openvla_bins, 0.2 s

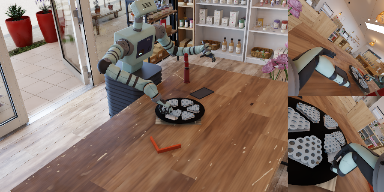R 132 113 1790, 3 87 50, 95 14 -30, 0, tips 14 32 91, 16 46 92, 5 37 54. L 474 -283 2221, -59 45 -67, -81 -32 50, 81, tips 13 10 103, 18 -88 105, 4 -90 106. Base. Camera 1007, -7 -87 -48

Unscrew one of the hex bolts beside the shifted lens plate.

127 128 128 126 94 109 0 128 128 128 128 128 128 128 128 128 128 128 128 128 128 128 255 128 128 128 128 128 128 128 128 128 128 128 128
